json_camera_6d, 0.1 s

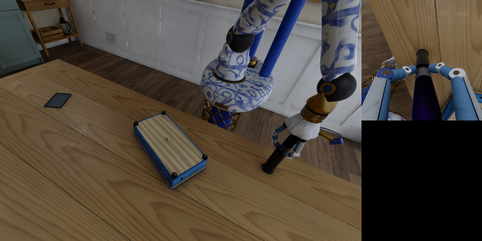R 363 97 601, -10 72 68, -94 15 -30, 28, tips 0 -21 144, 21 12 145, -19 10 144. Base. Camera 577, 9 -73 -68
{"arm": {"position": [0.363, 0.097, 0.601], "rotation": [0.322, 0.672, -0.666, -0.941, 0.151, -0.302], "gripper": 0.028, "thumb": [0.000, -0.021, 0.144], "index": [0.021, 0.012, 0.145], "middle": [-0.019, 0.010, 0.144]}, "base": [0.000, 0.000, 0.000]}

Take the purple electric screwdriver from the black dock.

{"arm": {"position": [0.363, 0.098, 0.603], "rotation": [0.322, 0.675, -0.664, -0.941, 0.152, -0.302], "gripper": 0.012, "thumb": [0.000, -0.013, 0.141], "index": [0.006, 0.004, 0.138], "middle": [-0.004, 0.003, 0.138]}, "base": [0.000, 0.000, 0.000]}
